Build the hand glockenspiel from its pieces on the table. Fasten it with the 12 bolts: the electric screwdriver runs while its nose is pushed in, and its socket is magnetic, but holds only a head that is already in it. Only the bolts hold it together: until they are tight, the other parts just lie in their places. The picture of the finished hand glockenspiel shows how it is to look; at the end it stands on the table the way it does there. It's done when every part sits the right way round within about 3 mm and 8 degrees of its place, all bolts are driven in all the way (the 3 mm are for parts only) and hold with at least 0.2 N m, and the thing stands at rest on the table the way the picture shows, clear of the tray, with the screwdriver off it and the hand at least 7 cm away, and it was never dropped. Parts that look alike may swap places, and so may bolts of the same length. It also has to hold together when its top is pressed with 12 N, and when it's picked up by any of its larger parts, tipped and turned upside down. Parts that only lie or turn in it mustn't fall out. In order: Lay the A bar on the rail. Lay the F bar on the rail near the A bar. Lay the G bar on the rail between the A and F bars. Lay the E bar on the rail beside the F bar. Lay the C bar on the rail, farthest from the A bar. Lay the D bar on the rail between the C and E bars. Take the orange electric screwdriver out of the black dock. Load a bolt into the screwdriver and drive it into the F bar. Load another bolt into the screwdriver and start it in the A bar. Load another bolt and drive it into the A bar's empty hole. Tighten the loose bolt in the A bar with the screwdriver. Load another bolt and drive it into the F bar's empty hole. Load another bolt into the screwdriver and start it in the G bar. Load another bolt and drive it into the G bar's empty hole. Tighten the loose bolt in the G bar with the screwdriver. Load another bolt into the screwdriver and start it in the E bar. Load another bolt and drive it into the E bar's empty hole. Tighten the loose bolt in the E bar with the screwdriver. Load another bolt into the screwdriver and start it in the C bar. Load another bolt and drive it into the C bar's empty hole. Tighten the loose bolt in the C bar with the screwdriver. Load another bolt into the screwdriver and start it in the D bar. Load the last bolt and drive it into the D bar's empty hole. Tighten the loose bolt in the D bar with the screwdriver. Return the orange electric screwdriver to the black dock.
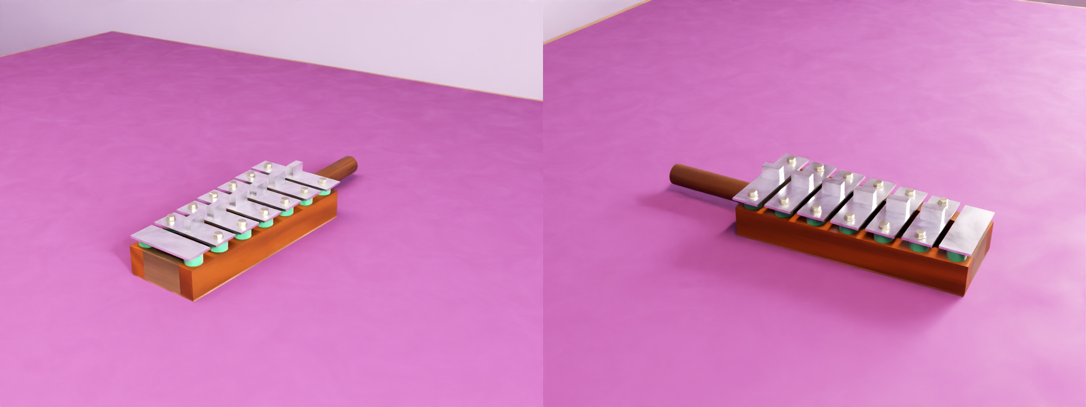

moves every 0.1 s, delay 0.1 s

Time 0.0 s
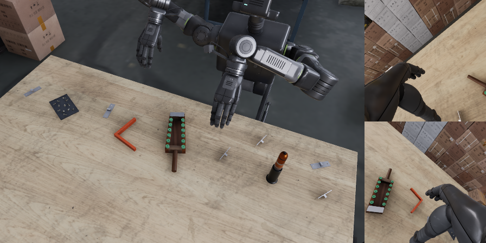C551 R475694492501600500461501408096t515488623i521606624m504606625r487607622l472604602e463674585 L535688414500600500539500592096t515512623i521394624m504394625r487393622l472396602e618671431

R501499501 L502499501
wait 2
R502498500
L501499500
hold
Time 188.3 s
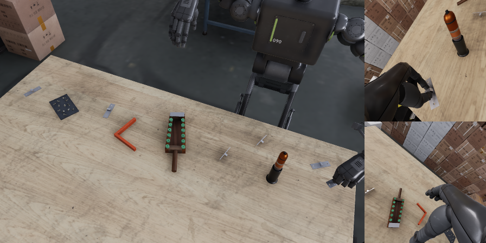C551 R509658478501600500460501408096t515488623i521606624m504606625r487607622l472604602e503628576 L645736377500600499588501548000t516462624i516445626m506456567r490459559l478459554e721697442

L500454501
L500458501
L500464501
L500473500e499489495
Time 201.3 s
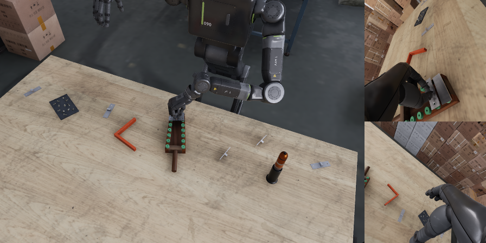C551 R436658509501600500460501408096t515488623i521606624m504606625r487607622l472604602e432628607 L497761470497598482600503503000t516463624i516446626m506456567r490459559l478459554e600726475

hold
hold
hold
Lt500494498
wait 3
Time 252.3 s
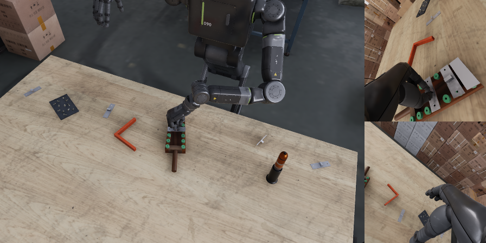C551 R436658509501600500460501408096t515488623i521606624m504606625r487607622l472604602e432628607 L497762454502599483600499503000t515463625i516446626m506456566r490459559l479459553e597720469

Lt501492497
hold
hold
hold
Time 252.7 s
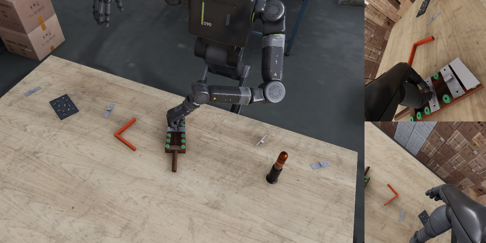C551 R436658509501600500460501408096t515488623i521606624m504606625r487607622l472604602e432628607 L497762454502599483600499503000t515463624i516446626m506456566r490459559l479459553e597720469

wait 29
Lt502492498
hold
hold
Lt501492498
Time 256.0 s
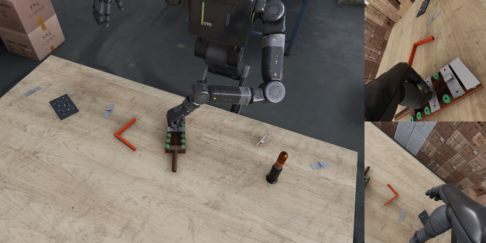C551 R436658509501600500460501408096t515488623i521606624m504606625r487607622l472604602e432628607 L497762454502599483600499503000t516463625i516446626m506456566r490459559l479459553e597720469

hold
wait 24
Lt500492498
hold
hold
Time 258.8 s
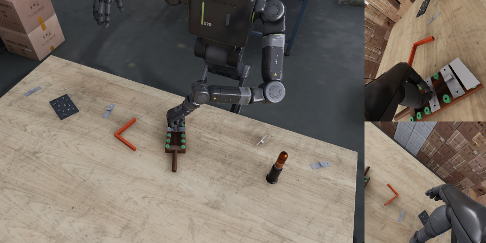C551 R436658509501600500460501408096t515488623i521606624m504606625r487607622l472604602e432628607 L497762454502599483600499503000t515463625i516446626m506456566r490459559l479459553e597720469

Lt501492497
hold
hold
hold
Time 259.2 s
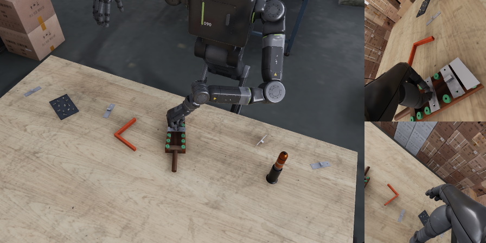C551 R436658509501600500460501408096t515488623i521606624m504606625r487607622l472604602e432628607 L497762454502599483600499503000t515463624i516446626m506456566r490459559l479459553e597720469

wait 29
Lt502492498
hold
hold
Lt501492498
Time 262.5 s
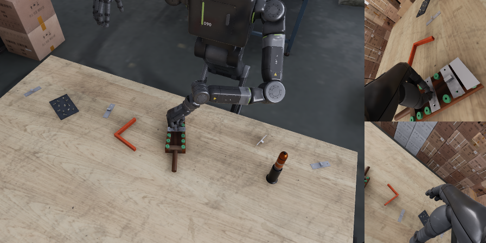C551 R436658509501600500460501408096t515488623i521606624m504606625r487607622l472604602e432628607 L497762454502599483600499503000t516463625i516446626m506456566r490459559l479459553e597720469

hold
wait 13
Lt500495499i500504499
Lt500499500i500501500
Lt500501500i500499500
